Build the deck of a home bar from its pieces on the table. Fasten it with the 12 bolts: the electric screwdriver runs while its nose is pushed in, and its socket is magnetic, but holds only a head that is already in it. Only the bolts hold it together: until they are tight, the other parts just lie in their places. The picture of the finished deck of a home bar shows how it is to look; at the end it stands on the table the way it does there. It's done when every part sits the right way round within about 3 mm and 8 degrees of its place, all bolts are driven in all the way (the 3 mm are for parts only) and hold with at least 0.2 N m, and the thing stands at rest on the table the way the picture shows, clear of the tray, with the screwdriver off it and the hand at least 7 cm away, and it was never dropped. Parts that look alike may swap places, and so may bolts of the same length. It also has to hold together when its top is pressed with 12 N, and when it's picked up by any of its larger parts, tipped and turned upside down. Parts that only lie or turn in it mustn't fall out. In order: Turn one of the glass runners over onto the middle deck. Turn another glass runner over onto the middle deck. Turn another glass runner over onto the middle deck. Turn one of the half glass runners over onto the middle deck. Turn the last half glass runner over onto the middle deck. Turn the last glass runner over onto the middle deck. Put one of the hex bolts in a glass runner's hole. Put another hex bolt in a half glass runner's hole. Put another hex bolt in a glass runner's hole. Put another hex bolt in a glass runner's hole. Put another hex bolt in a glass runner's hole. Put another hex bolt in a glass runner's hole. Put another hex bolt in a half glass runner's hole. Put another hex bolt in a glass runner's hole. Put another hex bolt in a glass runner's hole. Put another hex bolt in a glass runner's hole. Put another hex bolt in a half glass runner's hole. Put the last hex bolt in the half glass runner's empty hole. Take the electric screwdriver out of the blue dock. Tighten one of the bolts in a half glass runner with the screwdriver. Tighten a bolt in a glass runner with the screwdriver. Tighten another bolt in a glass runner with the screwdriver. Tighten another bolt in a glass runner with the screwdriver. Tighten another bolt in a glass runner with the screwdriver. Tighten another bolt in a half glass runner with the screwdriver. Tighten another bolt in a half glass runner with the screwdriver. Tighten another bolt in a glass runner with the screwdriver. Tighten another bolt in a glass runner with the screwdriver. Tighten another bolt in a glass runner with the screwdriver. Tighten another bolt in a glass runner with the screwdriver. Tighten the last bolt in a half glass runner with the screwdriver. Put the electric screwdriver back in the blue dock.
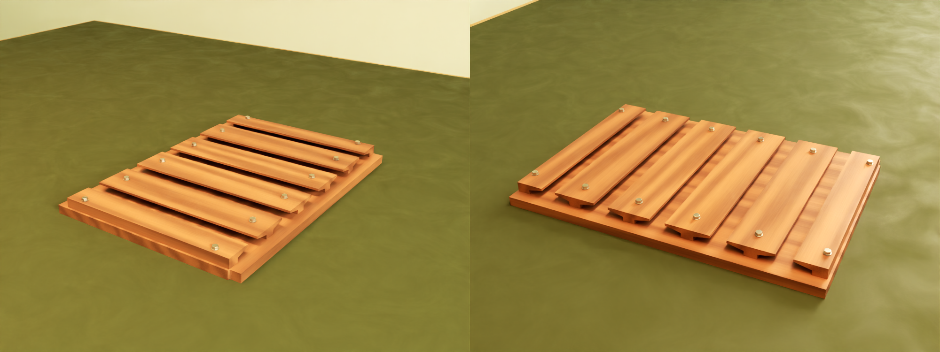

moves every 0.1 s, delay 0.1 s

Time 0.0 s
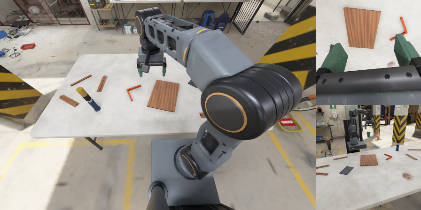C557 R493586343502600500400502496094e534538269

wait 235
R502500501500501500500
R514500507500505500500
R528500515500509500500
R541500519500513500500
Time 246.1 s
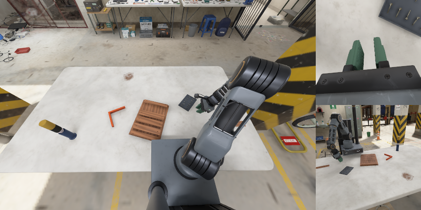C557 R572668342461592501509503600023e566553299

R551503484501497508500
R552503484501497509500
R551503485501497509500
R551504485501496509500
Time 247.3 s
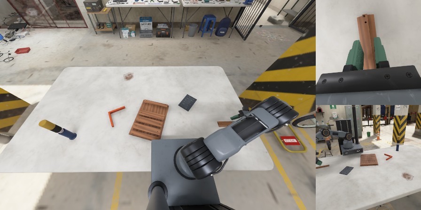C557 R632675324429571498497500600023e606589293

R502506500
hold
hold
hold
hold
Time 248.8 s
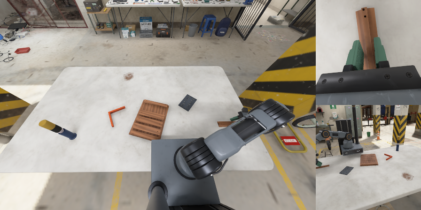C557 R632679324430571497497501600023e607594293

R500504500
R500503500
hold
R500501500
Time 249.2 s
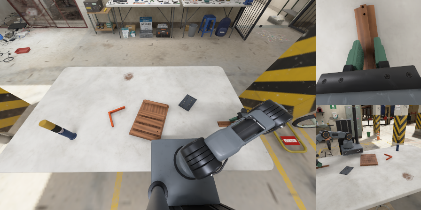C557 R632681324430571497497501600023e608595293

R500501500500500500484
hold
R500500500
hold
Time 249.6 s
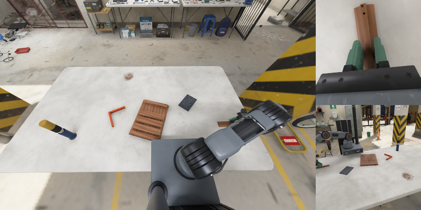C557 R633682324430571497497501600024e608596293

hold
hold
hold
hold
R500501500500500500496
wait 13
R499499500501500500500
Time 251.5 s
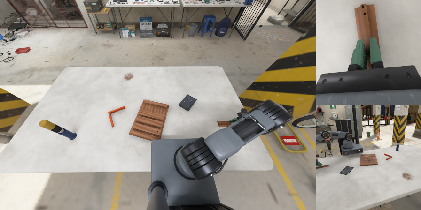C557 R633681324430571497497501600011e608595293

R499488498502498499500
R499476496504496497500
R498471493508492494500
R497475492511489493500
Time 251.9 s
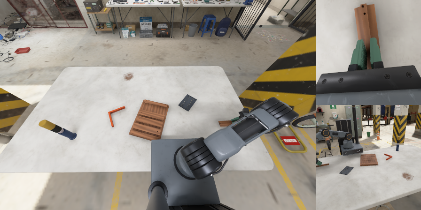C557 R632675323432573498493496600011e607590292

R496479491512488492500
R496483491512487491500
R496485491512487491500
R496487492512487491500
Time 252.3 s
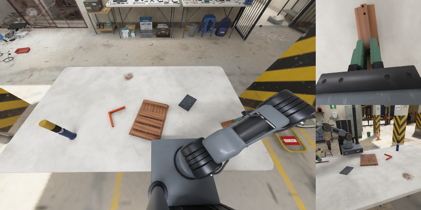C557 R630667319441581500474481595011e601576289

R497488492513488491500
R497489491513488491500
R497490491512488492500
R496491491512487492500
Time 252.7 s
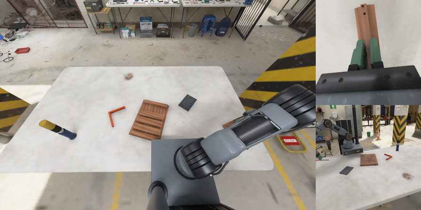C557 R629662315452587507454468583011e595566285

R497492492512487491500
R498493492512488491500
R498494492512488491500
R498494492512488491500
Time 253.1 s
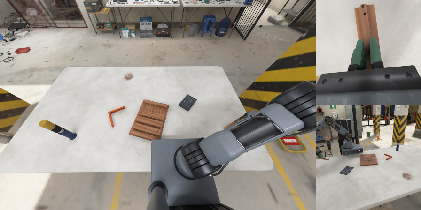C557 R628659312460591514436462567011e590559280

R498494492513488491500
R498495492512487492500
R498496493512487492500
R499496493512488491500
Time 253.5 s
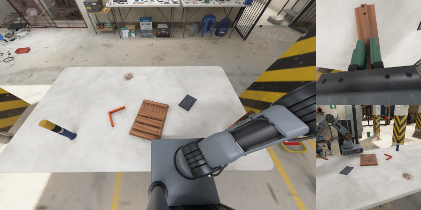C557 R627657309468591525421460546011e586554275

R499496493513488491500
R499496493513488491500
R499497494512487491500
R499498494512487491500
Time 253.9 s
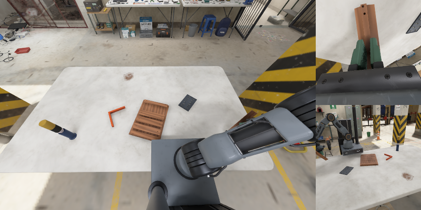C557 R626656306473590535411463527011e583551271

R498499494513487491500
R499499494513488492500
R499499494513488491500
R499500495512487491500
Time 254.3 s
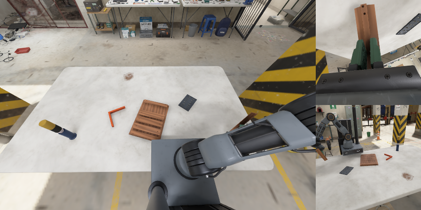C557 R626655304477584549404473501011e583550268

R499501495512487491500
R499503495512487491500
R499506494513488491500
R499509495512488492500
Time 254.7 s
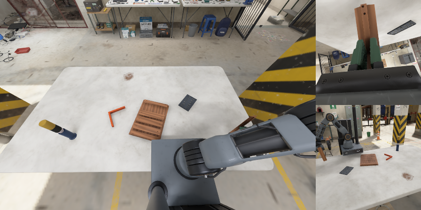C557 R625656302478577559403488479011e584551265

R500513497510490493500
R500516498508493495500
R500515499504496497500
R500510499
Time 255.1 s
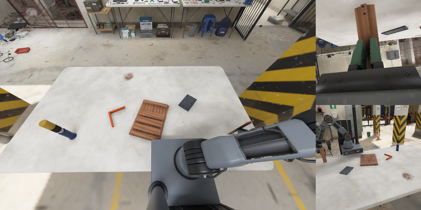C557 R625661300476570567406499467011e590555263

R500505500
R500502500500500500500
hold
hold
